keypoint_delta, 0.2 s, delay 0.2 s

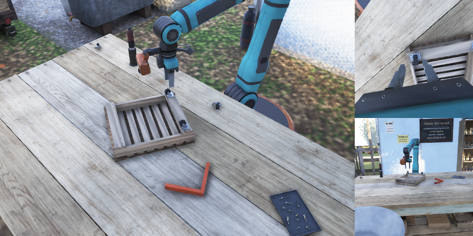R -44 753 1042, 0 100 0, 33 0 -95, 45. Base. Camera 889, -1 68 73, 100 1 0

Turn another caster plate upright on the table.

R444466562501502488520496497
